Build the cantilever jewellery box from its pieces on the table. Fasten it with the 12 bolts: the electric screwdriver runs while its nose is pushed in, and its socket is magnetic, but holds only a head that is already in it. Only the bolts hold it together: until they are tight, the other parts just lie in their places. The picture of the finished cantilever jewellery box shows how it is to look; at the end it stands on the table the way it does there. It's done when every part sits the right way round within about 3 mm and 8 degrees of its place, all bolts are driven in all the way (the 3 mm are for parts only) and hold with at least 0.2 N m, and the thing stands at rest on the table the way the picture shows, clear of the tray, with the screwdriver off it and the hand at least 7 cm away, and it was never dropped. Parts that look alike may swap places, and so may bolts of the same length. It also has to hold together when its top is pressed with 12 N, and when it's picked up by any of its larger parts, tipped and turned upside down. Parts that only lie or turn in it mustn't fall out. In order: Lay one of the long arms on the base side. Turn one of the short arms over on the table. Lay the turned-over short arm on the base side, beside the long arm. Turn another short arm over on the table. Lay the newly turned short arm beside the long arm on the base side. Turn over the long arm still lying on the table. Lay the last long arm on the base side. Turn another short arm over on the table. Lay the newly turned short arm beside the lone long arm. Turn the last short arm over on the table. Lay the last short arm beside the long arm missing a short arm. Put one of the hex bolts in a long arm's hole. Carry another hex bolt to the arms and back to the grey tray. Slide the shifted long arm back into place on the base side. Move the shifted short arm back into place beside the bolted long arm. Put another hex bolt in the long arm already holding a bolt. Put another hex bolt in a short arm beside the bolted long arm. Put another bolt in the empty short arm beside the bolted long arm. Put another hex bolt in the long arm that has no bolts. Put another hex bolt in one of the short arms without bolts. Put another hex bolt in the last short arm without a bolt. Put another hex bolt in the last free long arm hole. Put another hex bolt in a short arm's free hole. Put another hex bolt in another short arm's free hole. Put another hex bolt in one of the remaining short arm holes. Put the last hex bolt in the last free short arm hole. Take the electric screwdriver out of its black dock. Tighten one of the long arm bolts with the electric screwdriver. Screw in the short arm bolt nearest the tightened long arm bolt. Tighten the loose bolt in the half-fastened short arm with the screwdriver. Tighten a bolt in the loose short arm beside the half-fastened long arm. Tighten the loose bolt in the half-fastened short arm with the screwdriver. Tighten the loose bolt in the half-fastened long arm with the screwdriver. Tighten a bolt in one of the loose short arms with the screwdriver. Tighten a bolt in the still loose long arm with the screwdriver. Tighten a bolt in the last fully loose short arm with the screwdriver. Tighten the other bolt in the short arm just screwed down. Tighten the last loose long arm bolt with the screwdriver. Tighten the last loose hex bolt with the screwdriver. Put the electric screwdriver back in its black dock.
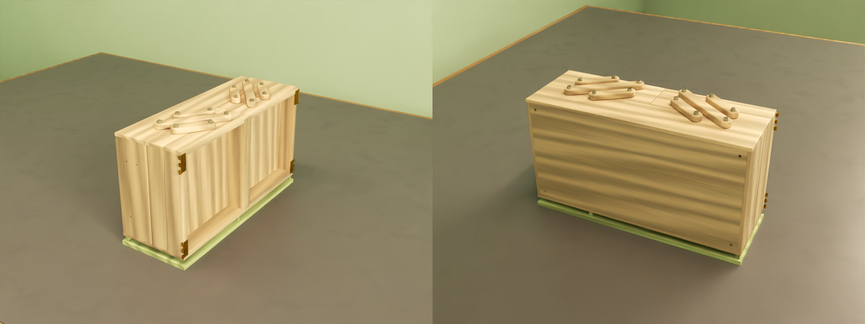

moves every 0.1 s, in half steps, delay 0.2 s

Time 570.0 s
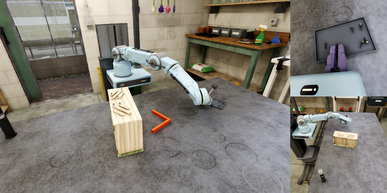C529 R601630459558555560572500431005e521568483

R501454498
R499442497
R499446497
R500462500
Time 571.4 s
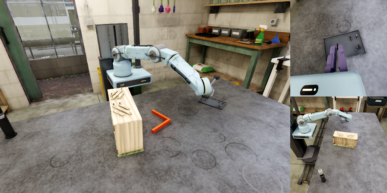C529 R601615459558555560572500431005e520556484

R500454500e502450501
R500446500e503440499
R500444500e501438498
R500442500e501436498
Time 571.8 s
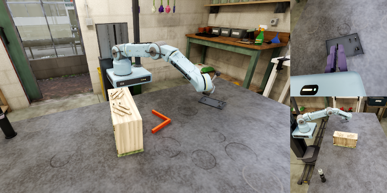C529 R601605459558555560572499431005e520547485

R500444500e502438496
R501452498e504444497
R501466498e505458496
R502482501e505474496
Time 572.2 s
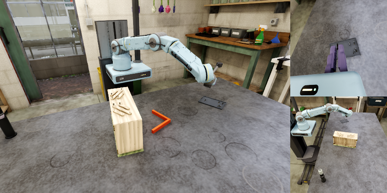C529 R601594459558555560572499431005e520536485

R500494500
hold
hold
hold
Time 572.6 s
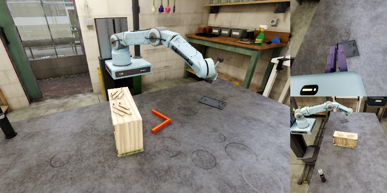C529 R601591459558555560572500431005e520533484

hold
B500497500
B500486500
B500470500
